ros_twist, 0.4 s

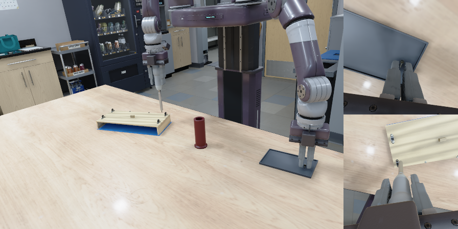R 382 -31 199, 2 1 -100, 43 -90 0, 36. L 337 562 24, 0 0 -100, -35 94 0, 9. Base. Camera 1031 804 487, -59 -70 -39, -73 67 -10

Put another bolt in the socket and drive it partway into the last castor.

right_twist: {linear: {x: 0.000, y: 0.000, z: 0.000}, angular: {x: 0.00, y: 0.00, z: 0.00}}
right_gripper: {position: 0.000}
left_twist: {linear: {x: 0.014, y: -0.001, z: 0.055}, angular: {x: 0.00, y: 0.00, z: 0.02}}
left_gripper: {position: 0.009}
cmd_vel: {linear: {x: 0.000, y: 0.000}, angular: {z: 0.000}}
